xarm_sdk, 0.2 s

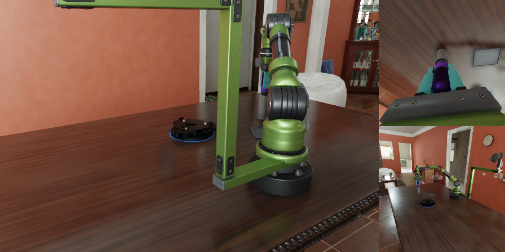R 423 -367 913, 0 0 -100, -87 50 0, 32. Camera -494 604 1175, 80 -51 -33, -54 -84 0
arm.set_servo_cartesian([422.5, -367.1, 913.2, -180.0, 0.0, -119.7])
arm.set_gripper_position(293)

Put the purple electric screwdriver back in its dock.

arm.set_servo_cartesian([422.9, -367.9, 913.2, -179.9, 0.0, -119.7])
arm.set_gripper_position(0)
